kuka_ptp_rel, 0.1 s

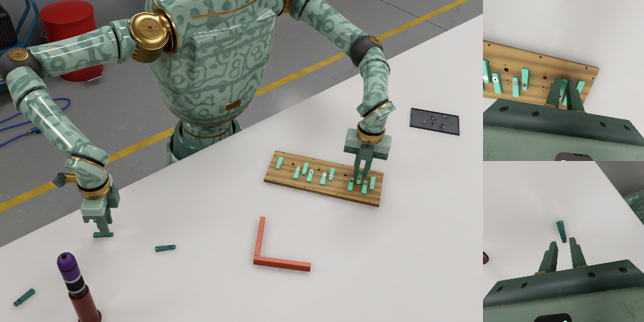R joints 67 99 -72 108 114 -84 -19, 368 -538 803, 0 0 -100, -80 61 0, 24. L joints 84 15 -71 69 106 -117 34, 608 95 797, 0 0 -100, 82 58 0, 13. Torso joints 209. Base. Camera 1151 -735 1704, -58 45 -68, 61 79 1

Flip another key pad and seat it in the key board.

R: PTP_REL {A1 -0.49, A2 -0.29, A3 -0.70, A4 -0.34, A5 -1.00, A6 1.49, A7 -0.52}
R: GRIP(20.8)
L: PTP_REL {A1 -0.28, A2 -0.03, A3 0.06, A4 -0.31, A5 -0.47, A6 0.37, A7 -0.51}
L: GRIP(10.0)
